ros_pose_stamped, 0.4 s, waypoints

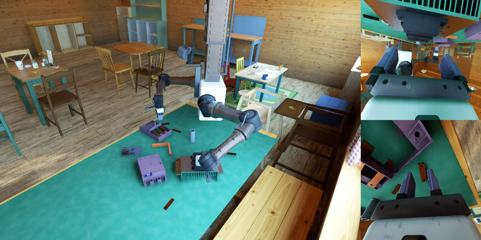R 408 -42 79, 0 0 -100, 34 -94 0, 30. L 94 600 190, 7 -78 -62, 100 6 4, 94. Base. Camera 203 1525 1024, 2 -85 -53, -100 -2 0
right_pose: {position: {x: 0.4078, y: -0.0418, z: 0.0789}, orientation: {x: 0.985, y: 0.175, z: 0.002, w: 0.001}}
right_gripper: {position: 0.0304}
left_pose: {position: {x: 0.0940, y: 0.5999, z: 0.1895}, orientation: {x: 0.623, y: 0.649, z: -0.288, w: 0.329}}
left_gripper: {position: 0.0940}
base: {forward: 0.0000, left: 0.0000, turn_left: 0.000}

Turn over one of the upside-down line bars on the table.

right_pose: {position: {x: 0.4086, y: -0.0406, z: 0.0144}, orientation: {x: 0.987, y: 0.161, z: -0.002, w: 0.004}}
left_pose: {position: {x: 0.0943, y: 0.6001, z: 0.1900}, orientation: {x: 0.623, y: 0.648, z: -0.288, w: 0.329}}
